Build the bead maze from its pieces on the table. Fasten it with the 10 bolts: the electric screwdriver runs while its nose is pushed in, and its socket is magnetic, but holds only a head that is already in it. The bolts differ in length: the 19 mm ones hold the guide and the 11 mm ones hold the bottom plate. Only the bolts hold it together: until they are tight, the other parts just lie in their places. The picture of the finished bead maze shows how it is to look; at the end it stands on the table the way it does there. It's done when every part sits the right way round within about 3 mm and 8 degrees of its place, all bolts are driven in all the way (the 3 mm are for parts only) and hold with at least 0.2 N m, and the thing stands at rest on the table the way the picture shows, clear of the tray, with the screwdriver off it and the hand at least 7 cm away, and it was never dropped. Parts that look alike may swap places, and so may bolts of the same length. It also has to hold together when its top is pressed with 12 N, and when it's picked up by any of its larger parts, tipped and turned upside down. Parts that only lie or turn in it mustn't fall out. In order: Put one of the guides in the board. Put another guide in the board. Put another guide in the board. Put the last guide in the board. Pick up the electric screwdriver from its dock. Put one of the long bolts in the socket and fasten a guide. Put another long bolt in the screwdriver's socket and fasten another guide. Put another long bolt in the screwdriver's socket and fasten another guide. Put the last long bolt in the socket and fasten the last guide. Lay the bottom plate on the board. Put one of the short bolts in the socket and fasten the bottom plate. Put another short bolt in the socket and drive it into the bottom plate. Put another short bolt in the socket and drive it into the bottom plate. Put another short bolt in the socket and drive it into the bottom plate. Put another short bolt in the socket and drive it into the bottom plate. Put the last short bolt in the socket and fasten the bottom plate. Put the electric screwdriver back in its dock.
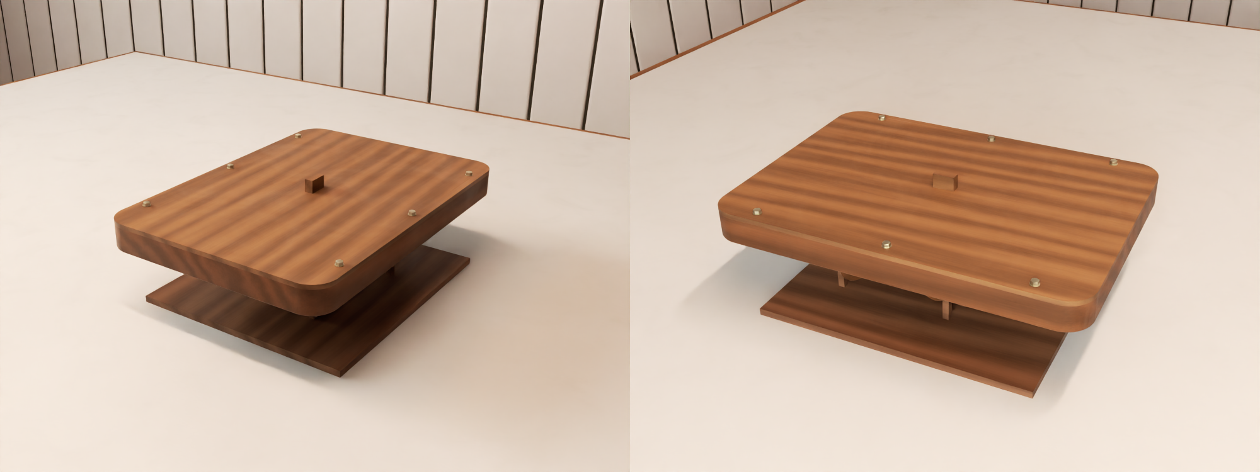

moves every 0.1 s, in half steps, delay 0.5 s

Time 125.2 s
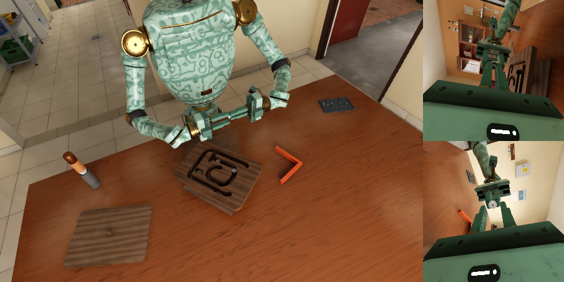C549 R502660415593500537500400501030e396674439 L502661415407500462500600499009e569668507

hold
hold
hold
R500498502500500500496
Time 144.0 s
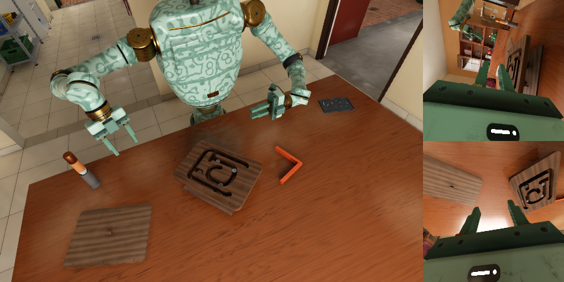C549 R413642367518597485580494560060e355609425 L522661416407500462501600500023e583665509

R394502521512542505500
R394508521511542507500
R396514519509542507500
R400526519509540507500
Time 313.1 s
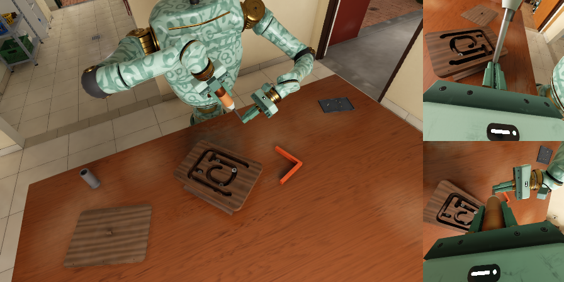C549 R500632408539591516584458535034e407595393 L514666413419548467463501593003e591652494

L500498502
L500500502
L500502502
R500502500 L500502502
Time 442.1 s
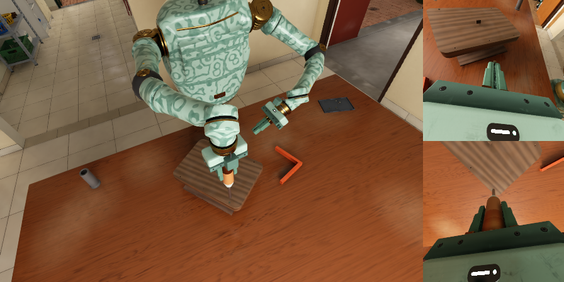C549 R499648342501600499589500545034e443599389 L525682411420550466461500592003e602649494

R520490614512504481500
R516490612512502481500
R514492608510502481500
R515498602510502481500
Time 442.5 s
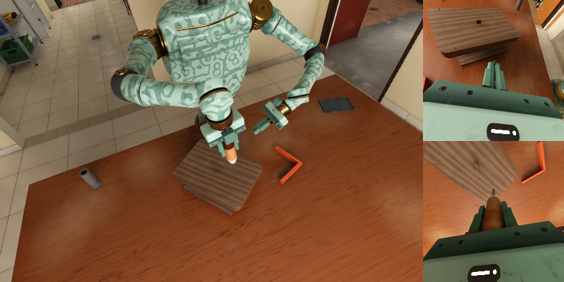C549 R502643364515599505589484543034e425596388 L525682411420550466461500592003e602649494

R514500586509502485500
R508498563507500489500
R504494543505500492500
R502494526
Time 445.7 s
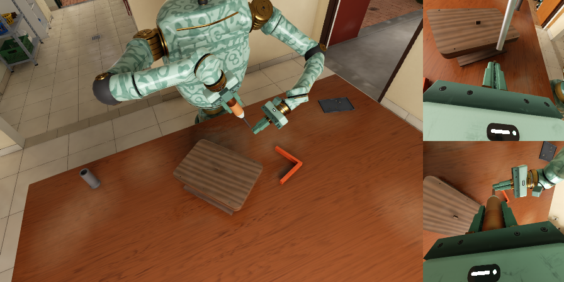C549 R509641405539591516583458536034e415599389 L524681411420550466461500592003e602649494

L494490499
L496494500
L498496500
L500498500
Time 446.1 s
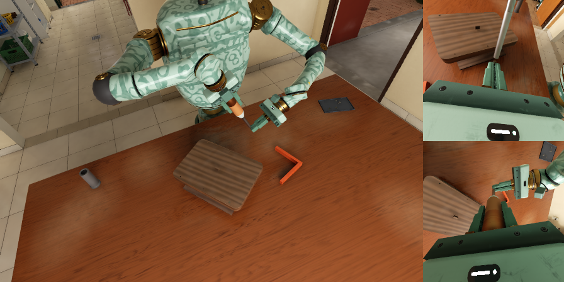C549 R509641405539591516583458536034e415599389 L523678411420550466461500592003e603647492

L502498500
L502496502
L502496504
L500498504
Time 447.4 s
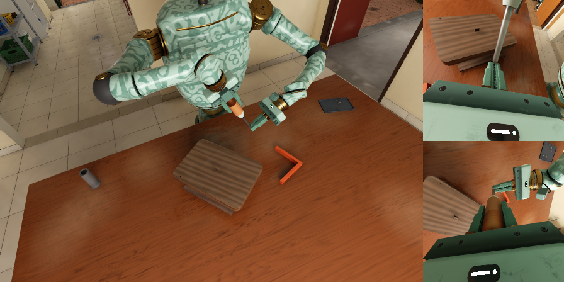C549 R508641405539591516583458536034e415599389 L522676410420550466461500592003e603646491

hold
hold
L498496500
L500498502
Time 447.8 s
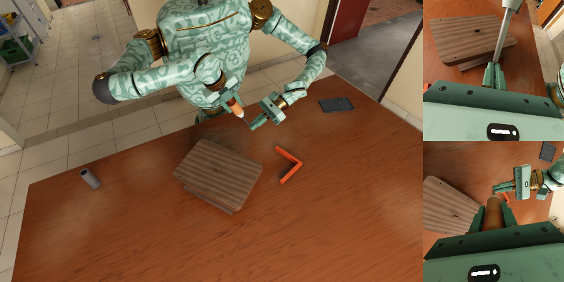C549 R508641405539591516583458536034e415599389 L522675410420550466461500592003e603646491

L500500502
L500500502
L500500502
hold
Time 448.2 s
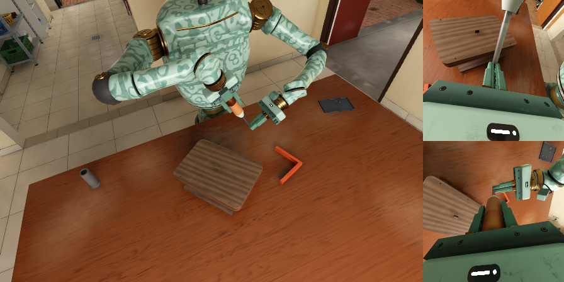C549 R508641405539591516583458536034e415599389 L521674410420550467461500592002e603646491

hold
hold
hold
hold
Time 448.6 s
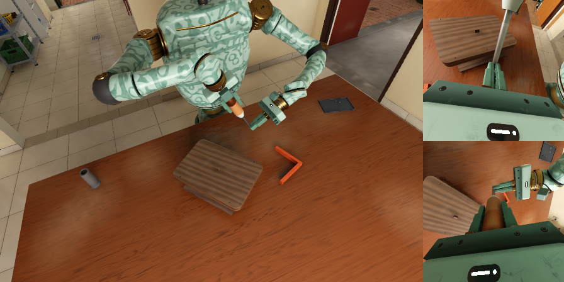C549 R508641405539591516583458536034e415599389 L522675410420550466461500592002e603646491

hold
hold
L500500502500500500508
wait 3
L502498502
L512492505
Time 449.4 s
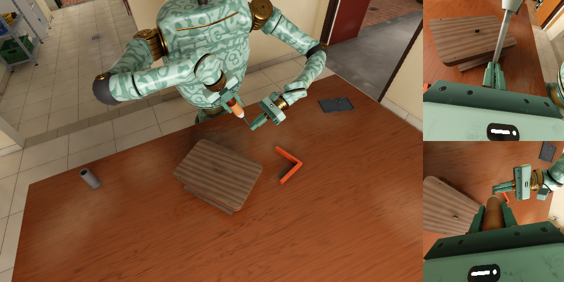C549 R509641405539591516583458536034e415599389 L522675410420550466461500592004e603646491

R494496501498500502500 L521486508
R478494504495496510500 L523482510
R455492508490490519500 L525484512498502498500
R429490510485486529500 L531492517495506491500
R413492512481482536500 L540500524493512483500
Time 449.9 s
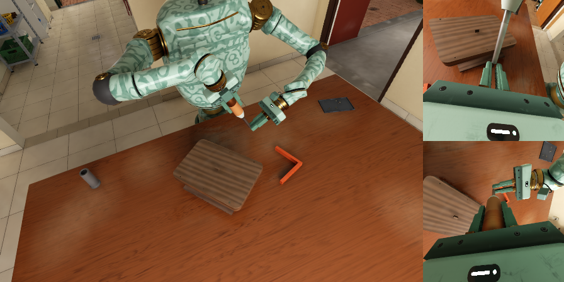C549 R509641405539591516583458536034e415600389 L522675411420550466461500592010e604646492

R406492514476478542500 L555506537490518475500
R410496514478480542500 L572508547487522467500
R424508515488488527500 L588508552483524462500
R443520513 L593508555481526460500
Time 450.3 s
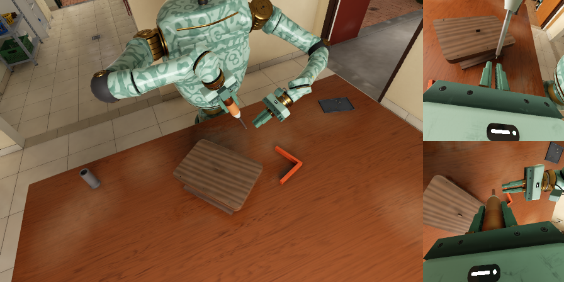C549 R502641406530595513585468541034e413594390 L527672413420551467462502593010e607642495

R463522507 L591512554481532460500
R482518504 L587516556479542460500
R494516501 L593520557474556459500
R500510502 L595520559470566459500
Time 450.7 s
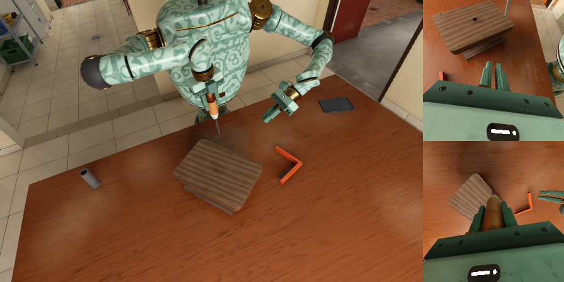C549 R484640409502600500583499555034e410584393 L540673421428563472476515596010e612635504

R500504502 L595522559470570459500
L593526561472570459500
L593530559473570461500
L595532559477574464500
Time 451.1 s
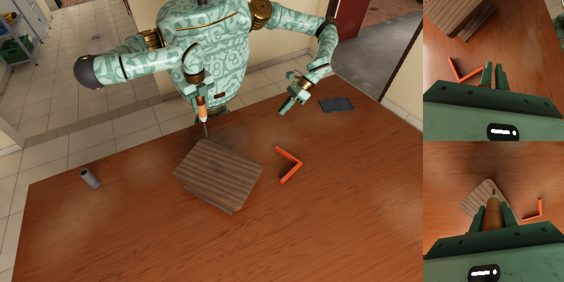C549 R477645410500600500583500556034e406588393 L559676432442578478508533594010e615627515

L595532557481576466500
L593530555485578469500
L591528554487578471500
L593528557489578471500
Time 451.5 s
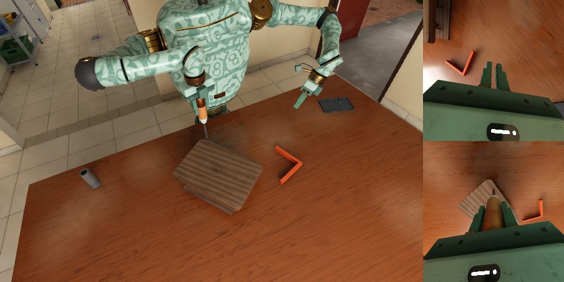C549 R477647410500600500583500556034e406588393 L579681445457589485560541568010e615620525

L596528553488578473500
L596528549492578475500
L592530550496580480500
L588530552498580482500
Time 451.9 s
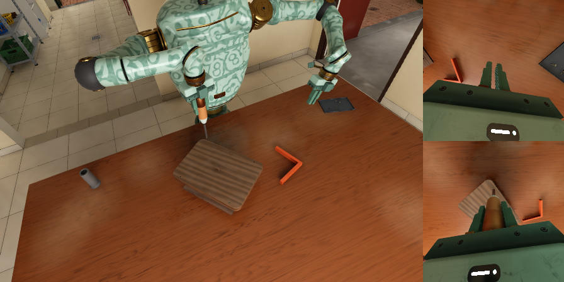C549 R477647410500600500583500556034e406588393 L596687455470595491591531527010e615616530

L582530550498578482500
L571526540499572484500
L556520529499560486500
L543518518499544490500
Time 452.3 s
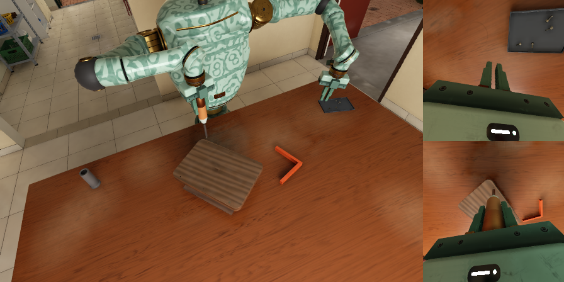C549 R477647410500600500583500556034e406588393 L618694467486599496593511464010e614611535

L531522515501524494500
L523530512
L513536509
L504532504
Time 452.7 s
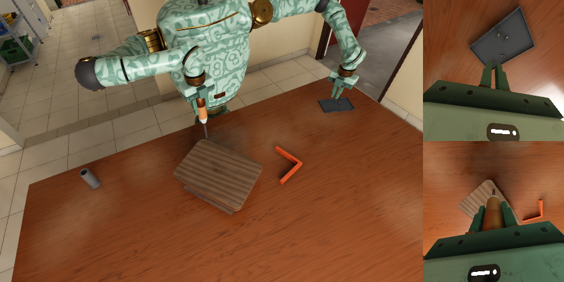C549 R477647410500600500583500556034e406588393 L634700477497600500562502421010e614610537

L500518502
hold
L498500500
hold
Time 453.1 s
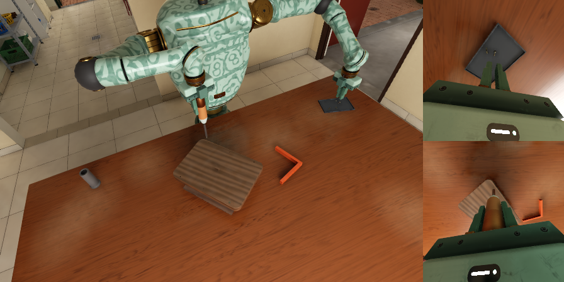C549 R477647410500600500583500556034e406588393 L640705480500600501549500413010e614613535

hold
hold
hold
hold
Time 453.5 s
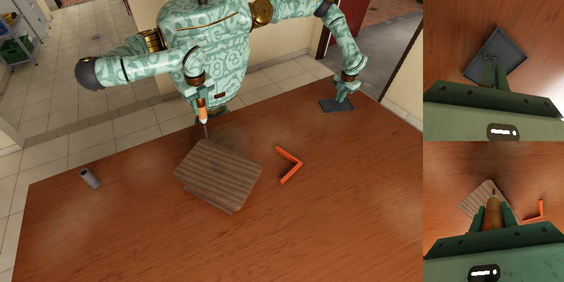C549 R477647410500600500583500556034e406588393 L641709480500600501549500413010e614614535

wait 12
R498500500 L500500502
R498510500 L502508502
R496522502 L502516504498500500500
R496526502 L502518504
R498520502 L500512502
R498514502 L500510500
R498508502 L500510500
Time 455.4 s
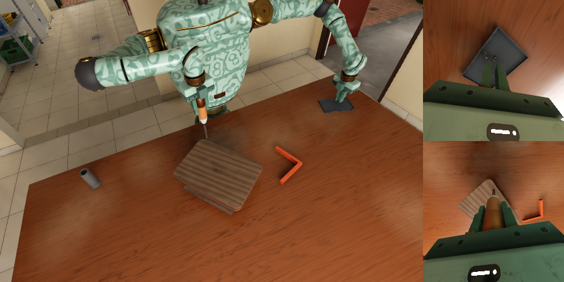C549 R477647410500600500583500556034e406588393 L640709480500600501549500413010e614614535

R500506502 L500510500
R500502502 L498508500
R500502502
hold
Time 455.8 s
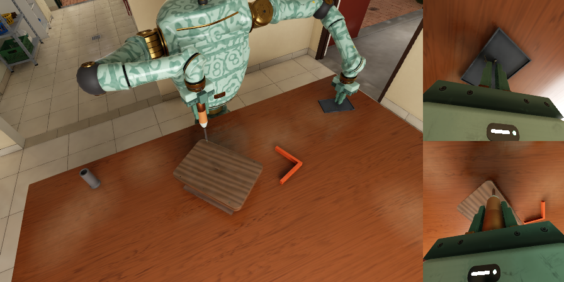C549 R476653410500600500583500556034e406592392 L641713480500600500549500413010e614616534

R500502502 L500500502
hold
R500502500
hold
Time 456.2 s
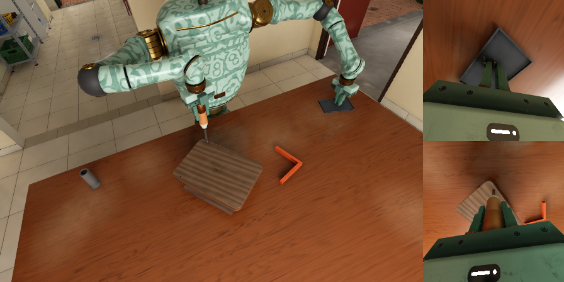C549 R476654410500600500583500556034e406593392 L641714480500600500549500413010e614617534

R500500502
hold
hold
hold
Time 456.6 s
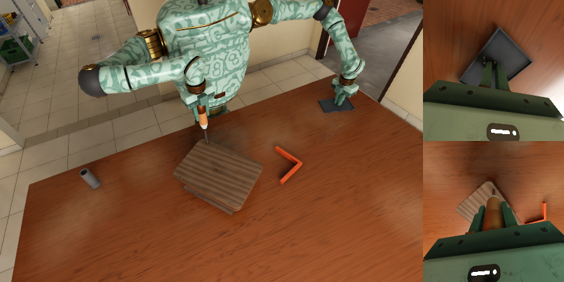C549 R476655410500600500583500556034e406593392 L641714480500600500549499413010e614617534

hold
hold
R500498502
R500502502
R500506502
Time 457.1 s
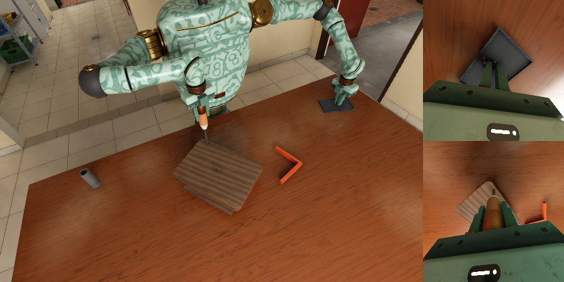C549 R476655410500600500583500556034e406594392 L641714480500600500549500413010e614617534

R500506502
R500506500
R500508500
hold
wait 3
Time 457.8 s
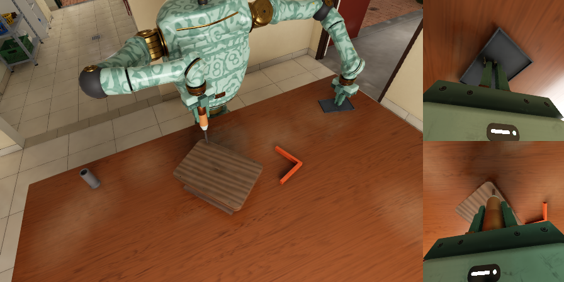C549 R476656410500600499583500556034e407594391 L641714480500600500549500413010e614617534

hold
R500504502e500492502
R498506502
hold
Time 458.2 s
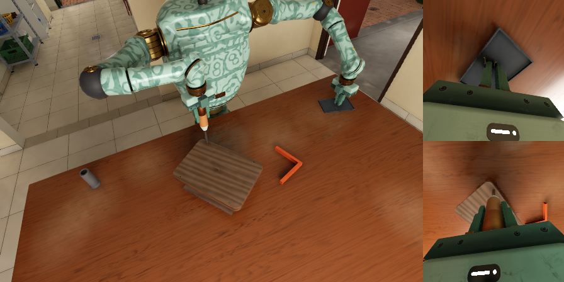C549 R476657410500600500583500556034e407595391 L641714480500600500549499413010e614617534

hold
R500504500
R500506500500500500500 L498500500500500500497
hold
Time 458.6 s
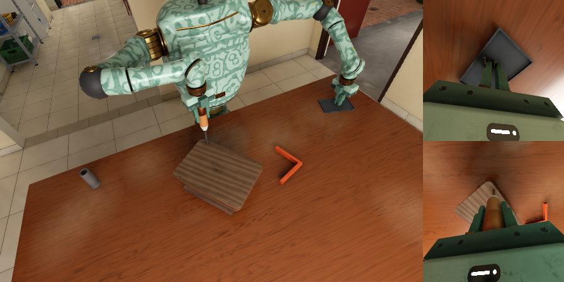C549 R476657410500600500583500556034e407594391 L641714480500600500549500413010e614617534

hold
L500500498500500500497
hold
R500506500
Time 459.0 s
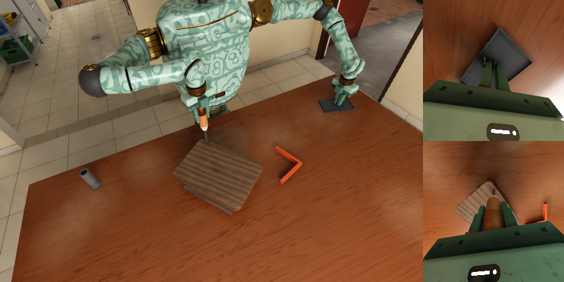C549 R476657410500600500583500556034e407593392 L641714481500600500549500413010e614617533

L500494500500500500507
L498478500
L494460497500498500500
L485450493500494502500
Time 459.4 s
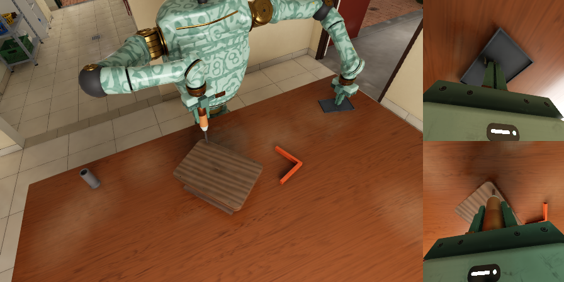C549 R476657410500600499583500556034e407594392 L640714481500600500549500413002e614617533

L469450485500480504500
R500506500 L450462471501456510500
L431472460501434514500
L416480450501424516500
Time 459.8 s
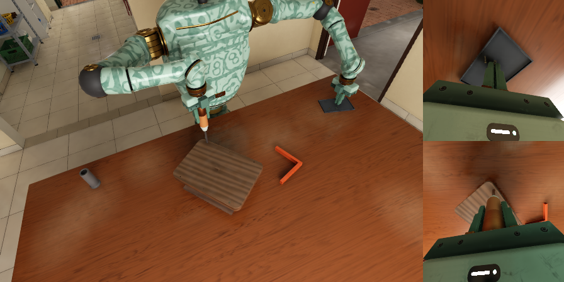C549 R476658410500600499583500556034e407594392 L640713480500600500549500413003e614616534

L409480446500420518500
R498506502 L405478441502416520500
L403478439506416523500
L401476439510418527500
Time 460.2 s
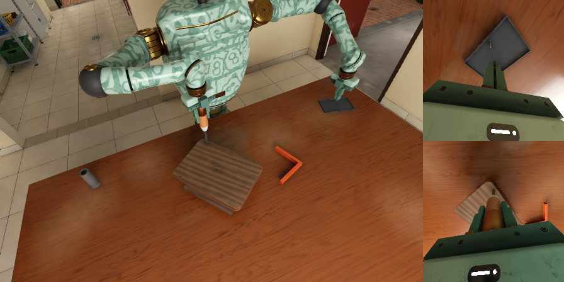C549 R476658410500600499583500556034e407594392 L634703477498600500563501422003e614611536

L399474443511418529500
L399474445513420531500
R500506500 L397476443515420531500e503524466
L399478441517420534500
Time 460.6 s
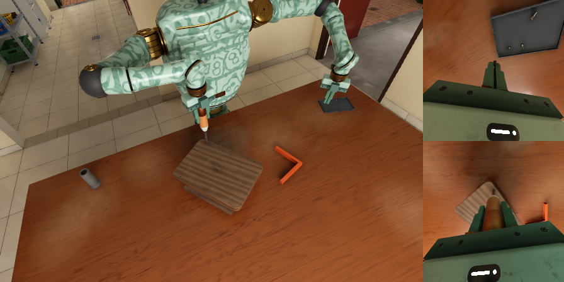C549 R476658410500600499583500556034e406594392 L614698464485599495596513475003e614615532

L401478439521422536500
L403478439527426539500
L405480441530428541500
L405480441532428543500
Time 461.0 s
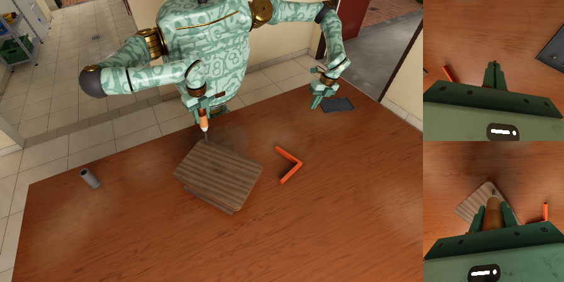C549 R476658410500600499583500556034e406594392 L595694453471595491591530527003e615620528

L409482444530432543500
L407484443528440543500
L407488445524450540500
L402492449521462540500
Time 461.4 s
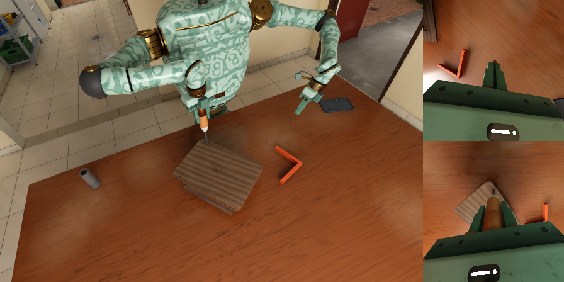C549 R476658410500600499583500556034e407594391 L572689439453587484547540579003e614628516

L402492451519470540500
L406490449515474539500
L416490452513476535500
L435492462509482529500
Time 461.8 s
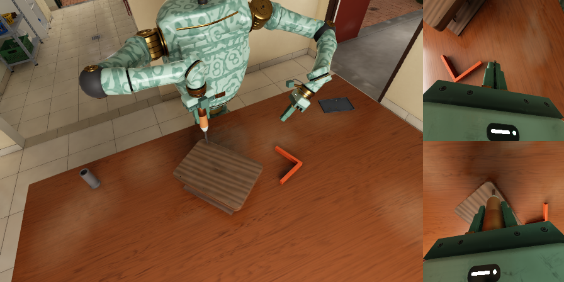C549 R476658410500600499583500556034e407594391 L552685427437574477495527596003e611636506

L458496474508488519500
L479498486503494510500
L494500495
hold
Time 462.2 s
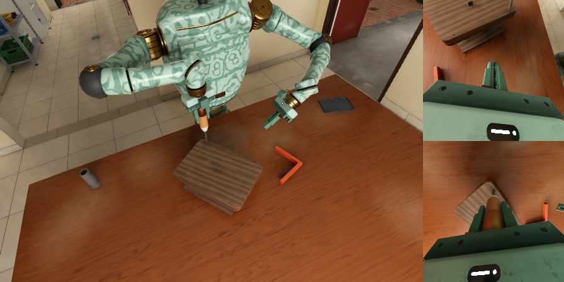C549 R476658410500600499583500556034e407594391 L532683416424558470470509595003e605645496

hold
hold
hold
R500500500
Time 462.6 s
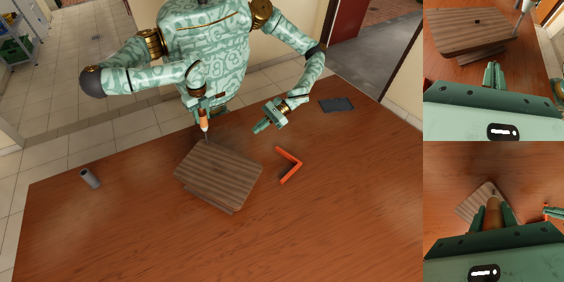C549 R476658410500600499583500556034e407594391 L525682411420549467463500593003e602648494

R498490500
R498482500
R498474500
R502454500
R508438503
R528438499505504490500
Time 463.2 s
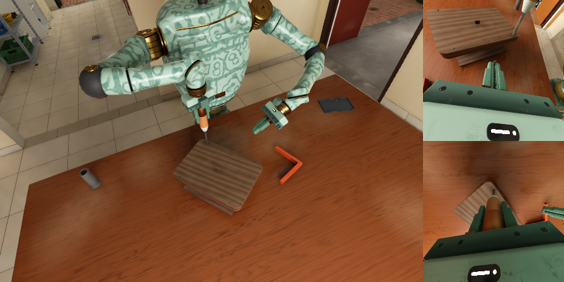C549 R476658410500600499583500556034e406594392 L525682411420549467462501593003e602648494

R557454491512512477500
R584472485517516465500
R598486483519518464500
R596492485517518463500
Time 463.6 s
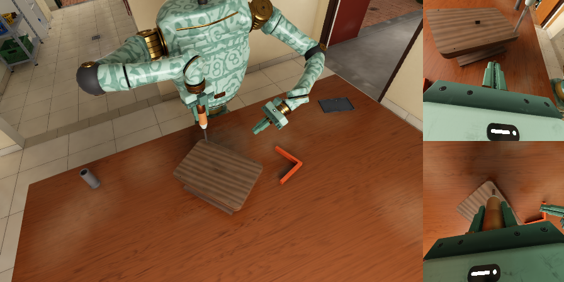C549 R476651410500600499583500556034e406588393 L525682411420549467463501593003e602648494

R581488489515516469500
R561488491510512475500
R541490494505508484500
R526496496503504492500
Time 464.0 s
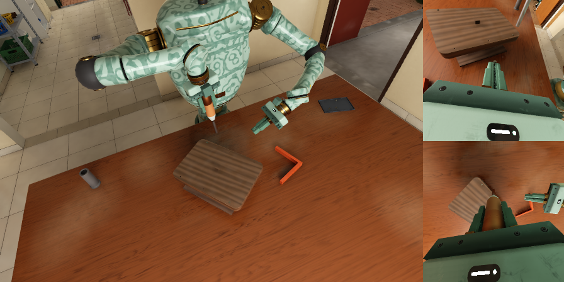C549 R487643409514599506585485550034e408588392 L525682411420550467462501593003e602648494

R518496496
R510498497
hold
R500498502500500498500
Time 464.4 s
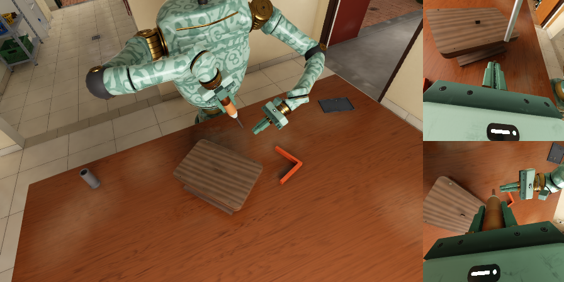C549 R505641406537592515584461537034e413595390 L525682411420550467462501593003e602648494

hold
hold
hold
hold
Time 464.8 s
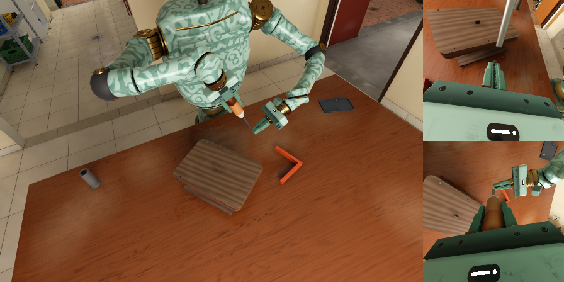C549 R509640405538591515584459536034e415596389 L525682411420549467462501593003e602648494

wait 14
L498496500
L496488500
L494480497
L492478495
L492480495
L492482499
